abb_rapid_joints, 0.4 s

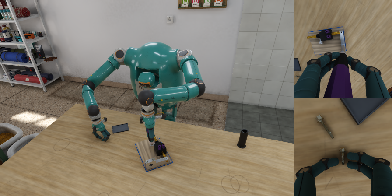R joints 51 47 -49 92 63 -86 -40, 469 -218 3, 0 4 -100, 6 100 4, 17, tips 0 -18 129, 12 16 131, -12 16 131. L joints 84 43 -51 70 79 -104 -109, 566 191 226, -3 1 -100, 87 50 -2, 16, tips 0 16 145, 12 -16 146, -12 -19 146. Torso joints 477. Base. Camera 1220 502 906, -77 -37 -53, -38 92 -9
T_ROB_R: MoveAbsJ [51.5,47.1,-49.0,91.6,62.6,-86.4,-40.2], vmax, fine, tool0;
T_ROB_R: g_MoveTo 17.1;
T_ROB_R: Set_thumb [0.0,-17.9,129.4];
T_ROB_R: Set_index [11.5,16.3,130.9];
T_ROB_R: Set_middle [-11.5,16.4,130.8];
T_ROB_L: MoveAbsJ [84.2,43.5,-51.5,70.1,79.0,-104.5,-109.1], vmax, fine, tool0;
T_ROB_L: g_MoveTo 16.4;
T_ROB_L: Set_thumb [0.0,16.3,144.5];
T_ROB_L: Set_index [11.5,-15.6,146.3];
T_ROB_L: Set_middle [-11.5,-18.9,145.8];
Set_torso [476.6];
Set_base [0.0,0.0,0.0];

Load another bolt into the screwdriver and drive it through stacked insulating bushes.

T_ROB_R: MoveAbsJ [51.0,46.8,-49.3,91.1,62.1,-85.6,-40.4], vmax, fine, tool0;
T_ROB_R: g_MoveTo 16.7;
T_ROB_R: Set_thumb [0.0,-17.2,129.4];
T_ROB_R: Set_index [11.5,16.4,130.8];
T_ROB_R: Set_middle [-11.5,16.5,130.7];
T_ROB_L: MoveAbsJ [84.3,43.4,-51.4,70.0,79.0,-104.5,-109.1], vmax, fine, tool0;
T_ROB_L: g_MoveTo 1.2;
T_ROB_L: Set_thumb [0.0,-13.5,127.6];
T_ROB_L: Set_index [11.5,8.9,134.7];
T_ROB_L: Set_middle [-11.5,5.4,135.6];
